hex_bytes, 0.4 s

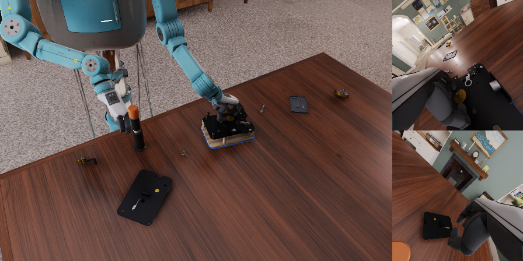R -230 727 708, 9 99 -13, 48 -16 -86, 6, tips 18 32 106, 18 63 108, 7 43 74. L 144 882 928, 7 99 -9, -87 2 -49, 25, tips 16 -19 106, 16 -74 108, 6 -44 72. Base. Camera 1698, 0 72 70, 100 0 0

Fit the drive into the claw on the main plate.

800800800800800800ED58008008008008008008008008008037FF7E7800800800BCF8008008008008008008007FE818800800800
